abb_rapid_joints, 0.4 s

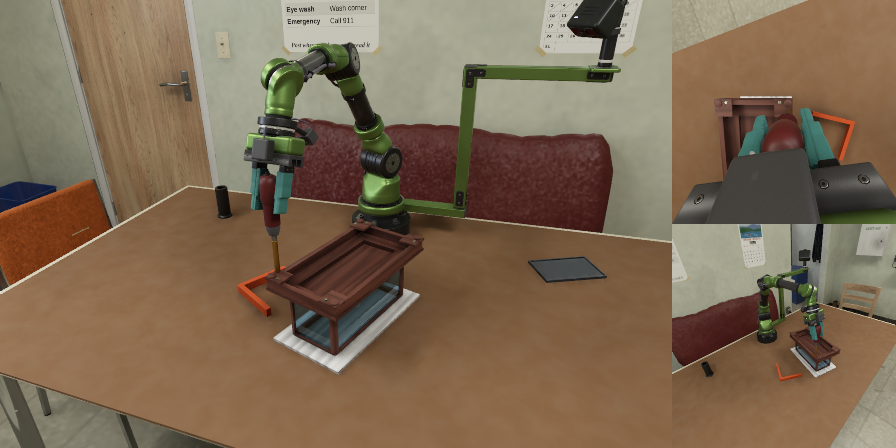R joints 29 24 33 72 -39 79 -12, 525 -62 293, 34 -4 -94, -13 -99 -1, 39. Camera 1206 332 625, -84 -33 -43, -35 94 -3
MoveAbsJ [28.7,24.4,32.5,72.3,-38.6,78.9,-11.9], vmax, fine, tool0;
g_MoveTo 38.5;

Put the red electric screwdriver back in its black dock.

MoveAbsJ [33.1,18.7,31.2,75.6,-36.0,80.9,-12.7], vmax, fine, tool0;
g_MoveTo 28.6;
